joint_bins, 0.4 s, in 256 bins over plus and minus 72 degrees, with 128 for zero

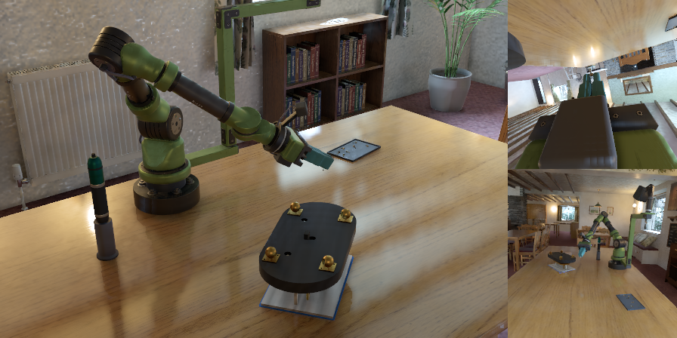R joints 56 42 83 135 -108 -8 -123, 334 243 161, 27 81 -52, -93 35 6, 6. Camera 1268 -612 718, -74 52 -42, 58 81 -2

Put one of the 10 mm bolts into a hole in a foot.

140 122 98 120 141 65 124 0
